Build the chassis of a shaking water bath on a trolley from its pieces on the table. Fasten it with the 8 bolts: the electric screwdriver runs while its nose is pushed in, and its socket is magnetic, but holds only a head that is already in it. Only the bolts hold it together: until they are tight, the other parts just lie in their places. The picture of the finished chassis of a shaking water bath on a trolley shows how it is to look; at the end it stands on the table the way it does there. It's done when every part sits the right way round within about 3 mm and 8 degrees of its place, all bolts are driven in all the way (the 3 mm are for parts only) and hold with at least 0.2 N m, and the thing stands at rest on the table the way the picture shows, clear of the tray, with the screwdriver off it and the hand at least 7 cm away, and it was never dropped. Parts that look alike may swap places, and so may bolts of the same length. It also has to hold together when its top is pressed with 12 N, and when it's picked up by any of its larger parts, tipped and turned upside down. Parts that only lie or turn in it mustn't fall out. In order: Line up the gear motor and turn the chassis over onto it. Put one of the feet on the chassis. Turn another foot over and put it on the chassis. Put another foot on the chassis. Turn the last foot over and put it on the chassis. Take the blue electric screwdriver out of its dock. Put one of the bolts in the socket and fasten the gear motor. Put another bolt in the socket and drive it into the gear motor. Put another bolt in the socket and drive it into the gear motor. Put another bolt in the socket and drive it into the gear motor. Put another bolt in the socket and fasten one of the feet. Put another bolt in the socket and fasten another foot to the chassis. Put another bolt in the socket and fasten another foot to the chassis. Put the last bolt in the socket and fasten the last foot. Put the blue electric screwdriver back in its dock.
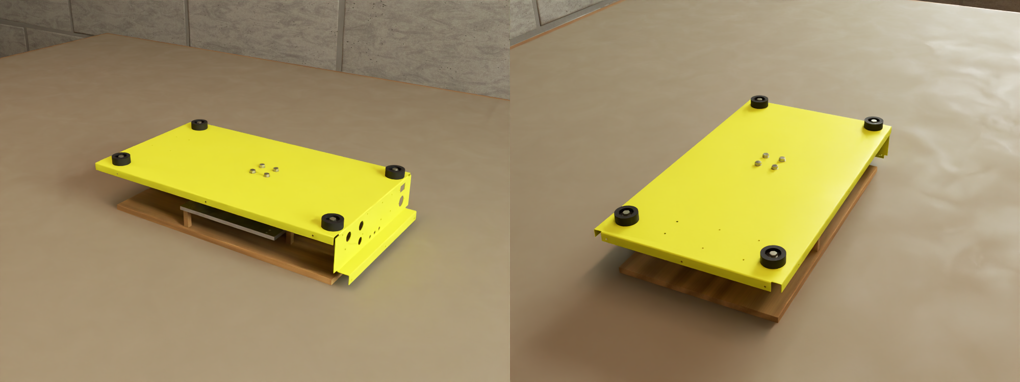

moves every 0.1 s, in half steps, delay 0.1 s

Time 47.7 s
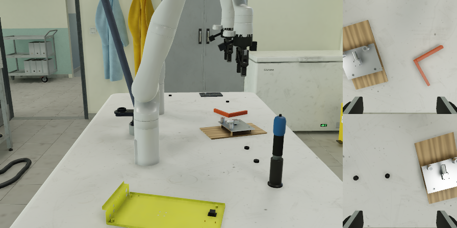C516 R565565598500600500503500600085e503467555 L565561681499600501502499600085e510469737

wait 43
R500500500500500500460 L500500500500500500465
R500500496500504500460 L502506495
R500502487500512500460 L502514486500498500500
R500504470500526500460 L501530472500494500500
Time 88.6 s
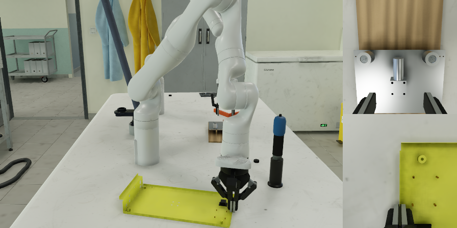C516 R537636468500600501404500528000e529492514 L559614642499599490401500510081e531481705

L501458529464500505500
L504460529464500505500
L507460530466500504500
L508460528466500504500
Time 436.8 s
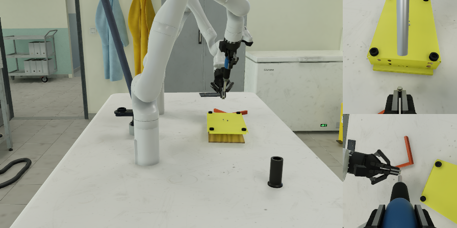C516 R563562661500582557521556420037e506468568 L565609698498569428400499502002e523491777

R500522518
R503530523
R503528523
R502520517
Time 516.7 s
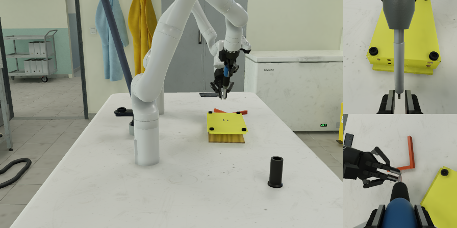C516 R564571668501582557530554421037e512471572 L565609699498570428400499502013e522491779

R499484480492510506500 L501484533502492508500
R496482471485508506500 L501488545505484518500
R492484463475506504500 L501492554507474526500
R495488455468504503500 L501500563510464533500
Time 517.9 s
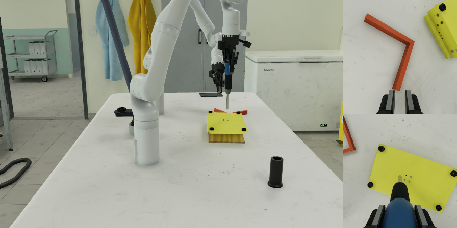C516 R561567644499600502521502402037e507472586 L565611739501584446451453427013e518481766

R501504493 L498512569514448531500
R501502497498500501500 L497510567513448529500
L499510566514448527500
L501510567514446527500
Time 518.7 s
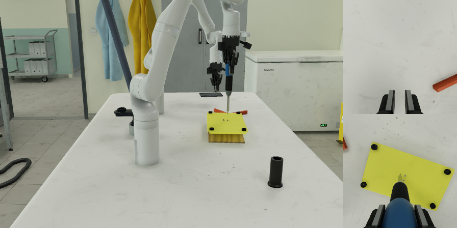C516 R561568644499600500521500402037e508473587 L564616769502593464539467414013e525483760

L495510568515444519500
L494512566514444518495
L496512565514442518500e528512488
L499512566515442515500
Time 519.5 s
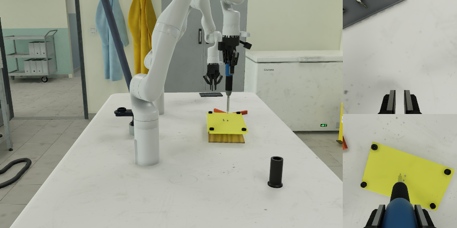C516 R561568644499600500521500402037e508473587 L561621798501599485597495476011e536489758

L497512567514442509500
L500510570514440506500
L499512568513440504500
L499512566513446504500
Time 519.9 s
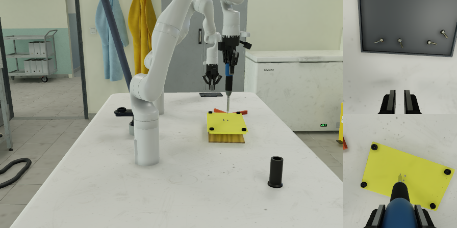C516 R561568644499600500521500402037e508473587 L561623812501600495598500521011e542494759

L498518553511452503500
L502522538507466501500
L500526525506478499500
L500524513504488500500
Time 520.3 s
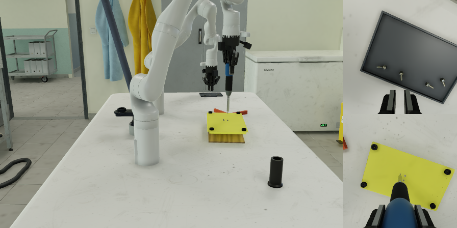C516 R561568644499600500521500402037e508473586 L561627820500600501588499547011e546500761

L502520504
L502514499
L502508499
hold
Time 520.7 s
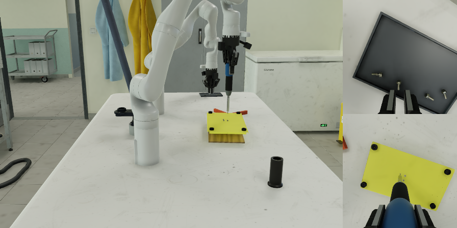C516 R561568644499600500521500402037e508473587 L561631821500600502587499548011e548502762

hold
hold
hold
hold
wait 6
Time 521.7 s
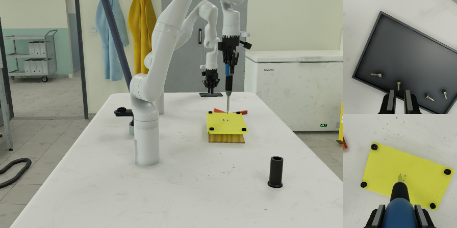C516 R561568644499600500521500402037e508473587 L561631821500600502588499548011e548502762

hold
hold
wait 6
R500500500
R500512500
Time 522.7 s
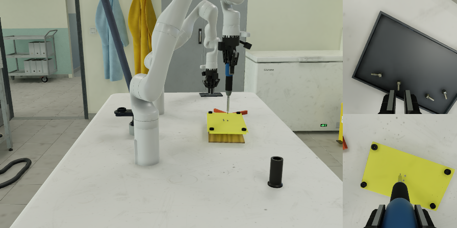C516 R561568644499600500521500402037e508473587 L561631821500600502588499548011e548502762

R502526499
R502528499
R502520499
R500510500
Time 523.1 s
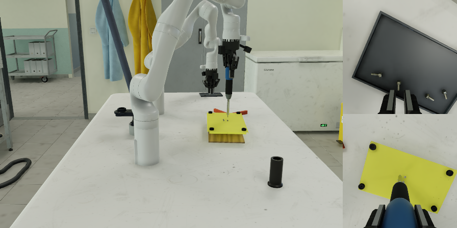C516 R561573644499600500521500402037e509474587 L561631821500600502588499548011e548502762

R497506499
hold
R500498500
hold
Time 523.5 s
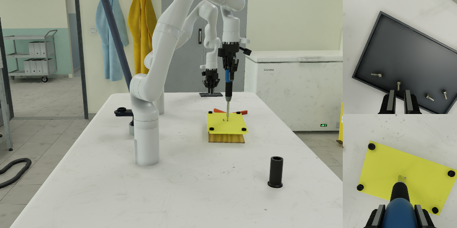C516 R561575643499600500521500402037e509474587 L561631821500600502588499548011e548502762

hold
R500500500
hold
R498502501
R498502501
hold
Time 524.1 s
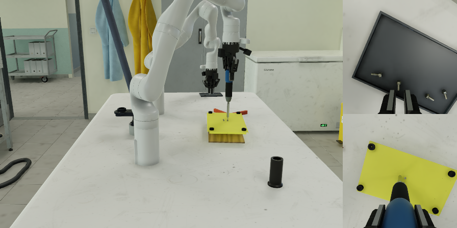C516 R561575643499600500521500402037e509474587 L561631821500600502588499548011e548502762

R500502500
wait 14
R500500500
R503494501
R501492502
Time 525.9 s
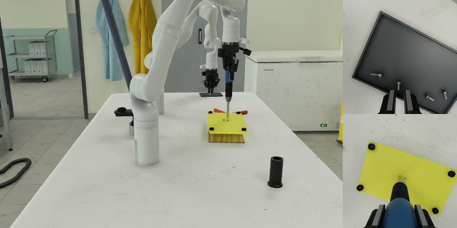C516 R561575643499600500521500402037e509474588 L561631821500600502588499548011e548502762

R498492501
hold
R497496499
hold
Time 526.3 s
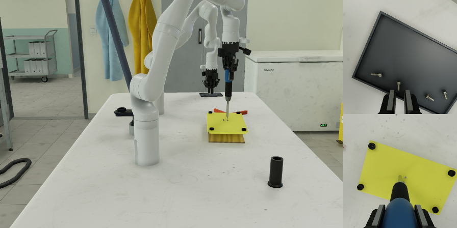C516 R561575643499600500521500402037e509473587 L561631821500600502588499548011e548502762

hold
R500500500
R501502497
R499502498
R499502498
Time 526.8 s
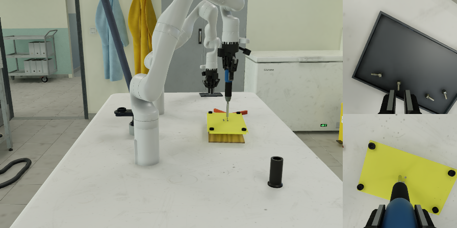C516 R561575643499600500521500402037e509473587 L561631821500600502588499548011e548502762

hold
hold
hold
hold
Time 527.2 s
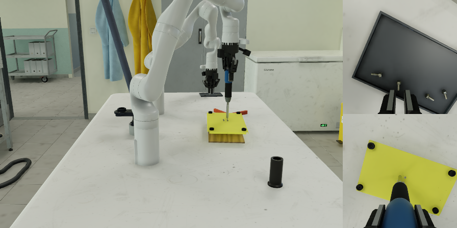C516 R561576643499600500521500402037e509473587 L561631821500600502588499548011e548502762

hold
hold
hold
hold
R500498500
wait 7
R500500500
R501506502
R501512502
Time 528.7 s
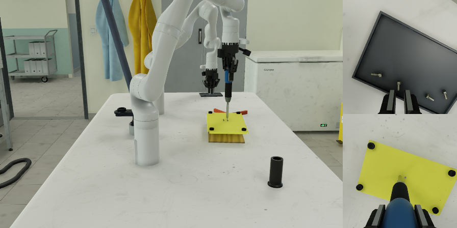C516 R561576643499600500521500402037e509474587 L561631821500600502588499548011e548502762

R500512500
R499512498
R499514498
hold
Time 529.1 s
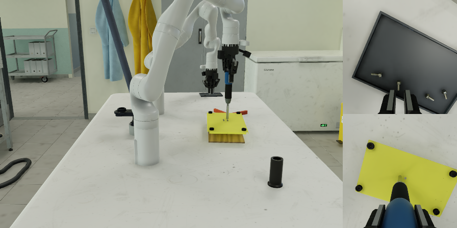C516 R561578643499600500521500402037e509474587 L561631821500600502588499548011e548502762

R499510498
R497514499
hold
R496512497
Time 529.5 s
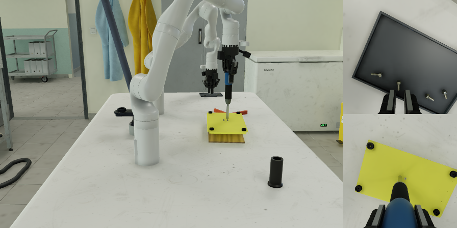C516 R561578643499600500521500402037e509474588 L561631821500600502588499548011e548502762

R498514496
R498514496498500501500
hold
hold
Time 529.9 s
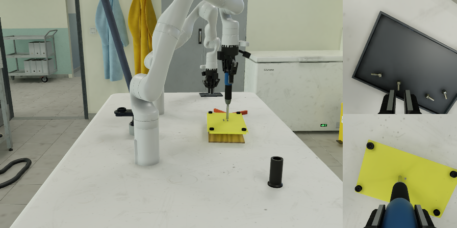C516 R561578643500600500521500402037e509474587 L561631821500600502588499548011e548502762

hold
hold
hold
hold
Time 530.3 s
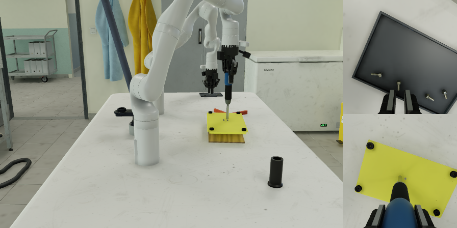C516 R561578643500600500521500402037e509474587 L561631821500600502588499548011e548502762

hold
R498514496
hold
hold
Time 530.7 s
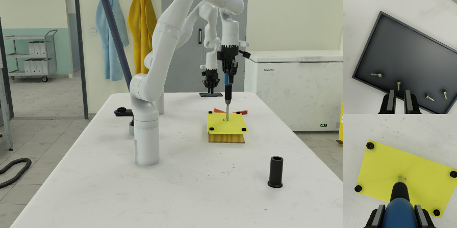C516 R561578643500600500521500402037e509474587 L561631821500600502588499548011e548502762

R498514496
R498516496
hold
hold
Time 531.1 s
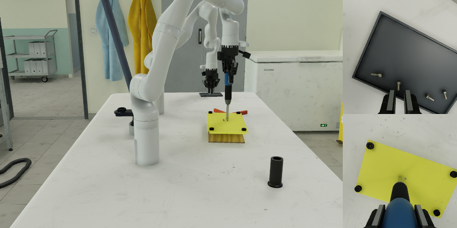C516 R561579643500600500521500402037e509474587 L561631821500600502588499548011e548502762

hold
hold
hold
hold
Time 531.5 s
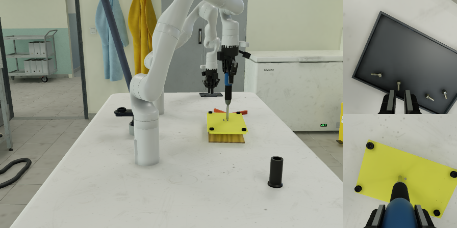C516 R561579643500600500521500402037e509474587 L561631821500600502588499548011e548502762

hold
hold
hold
hold
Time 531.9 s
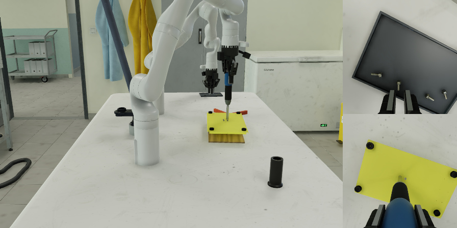C516 R561579643500600500521500402037e509474587 L561631821500600502588499548011e548502762

hold
hold
R498514496
hold
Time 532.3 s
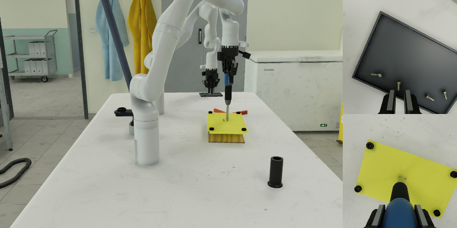C516 R561579643500600500521500402037e509474587 L561631821500600502588499548011e548502762

hold
R498514496
hold
hold
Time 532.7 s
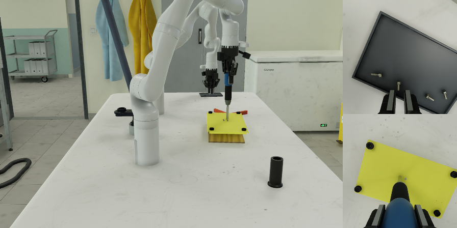C516 R561579643500600500521500402037e509474587 L561631821500600502588499548011e548502762

R498514496
hold
hold
R498516496
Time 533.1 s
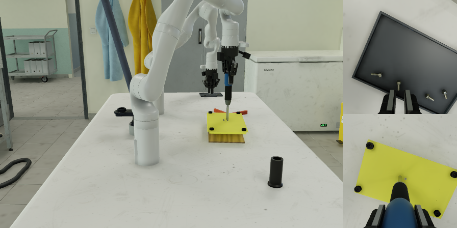C516 R561579643500600500521500402037e509474587 L561631821500600502588499548011e548502762

hold
hold
hold
hold
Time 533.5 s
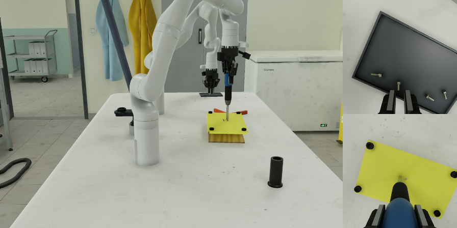C516 R561579643500600500521500402037e509474587 L561631821500600502588499548011e548502762

R498514496498500501500
hold
hold
hold
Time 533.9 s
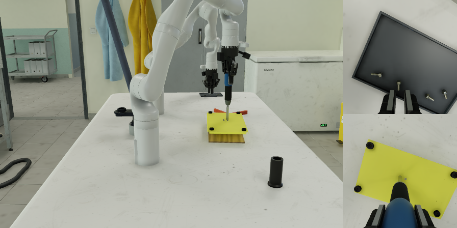C516 R560579643500600500521500402037e509474587 L561631821500600502588499548011e548502762

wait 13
L498500501
L496502502500502500500
L495504507500504500500
L492506511500504500500
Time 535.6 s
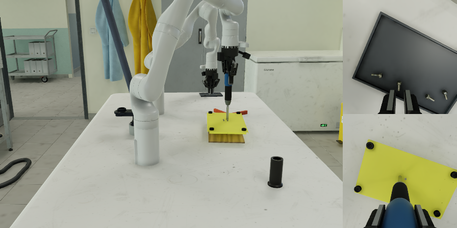C516 R560579643500600500521500402037e509474587 L561631821500600502588499547011e547502762

L492510511500504500500
L493512508500504500500
L496512505
L497510504
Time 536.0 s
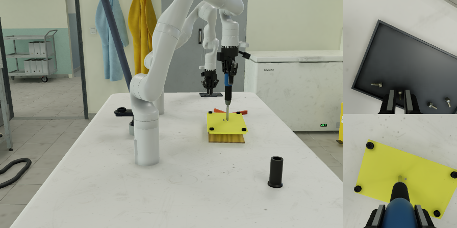C516 R560579643500600500521500402037e509474587 L559633823500600502589499545011e547503765

L500508500
L502504499
L502502499
L502502499500500500497
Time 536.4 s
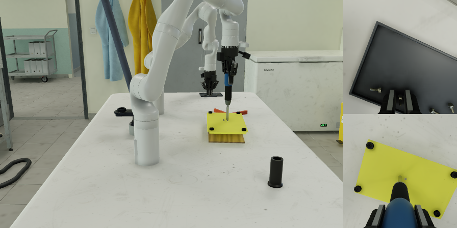C516 R560579643500600500521500402037e509474587 L559634823500600502589499545011e548504765

hold
hold
L500500500500500500497
hold
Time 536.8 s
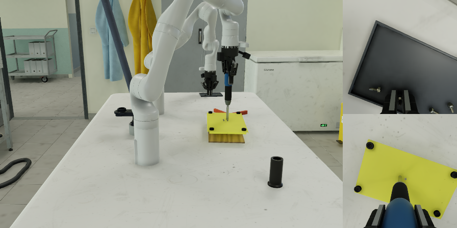C516 R560579643500600500521500402037e509474587 L559634823500600502589499545006e548504765

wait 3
L499498503
L501498506
L501498511
L499500512
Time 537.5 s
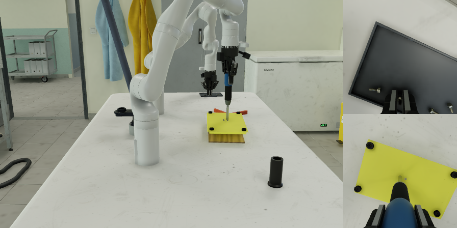C516 R560579643500600500521500402037e509474587 L559634824500600502589499545006e547504766

L498500510
L501502506
L504504503
hold
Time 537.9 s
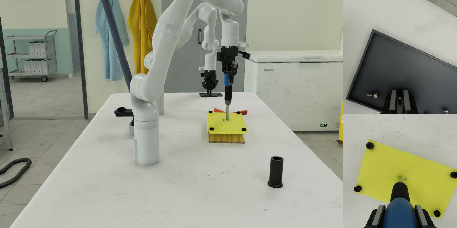C516 R560579643500600500521500402037e509474587 L559634826500600502589499545006e548505767

L501502502500500500505
hold
hold
hold
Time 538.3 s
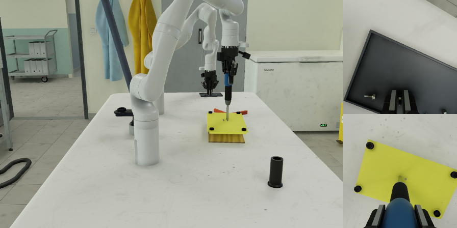C516 R560579643500600500521500402037e509474587 L560634826500600502589499545011e548505767

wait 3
L499498498
L501494497500500500497
L504488498500500500496
L505480497
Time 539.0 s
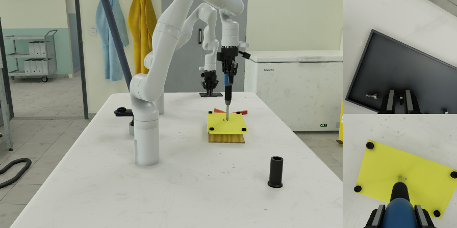C516 R560579643500600500521500402037e509474587 L560634826500600502589499545006e547505766

L505480493
L505484488
L504492487
L503498489
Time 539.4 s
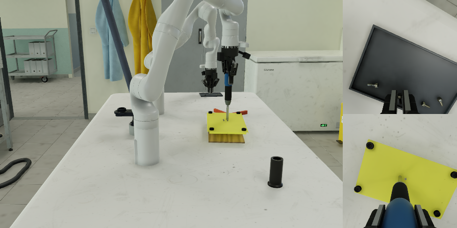C516 R560579643500600500521500402037e509474587 L561630824500600502589499545006e547502764

L503502494
L502506499
L500506500
hold
